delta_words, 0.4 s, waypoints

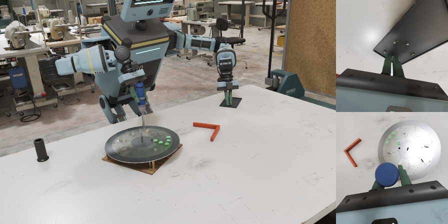R -142 450 1215, 34 86 -37, -74 0 -67, 34. L 304 627 1553, 4 94 -33, 99 -1 10, 6. Base. Camera 645, -2 39 92, 100 6 0

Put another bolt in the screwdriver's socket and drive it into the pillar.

R left 2 up 1 near 2 tipaway 0 close 34 L right 0 open 1 B501500500
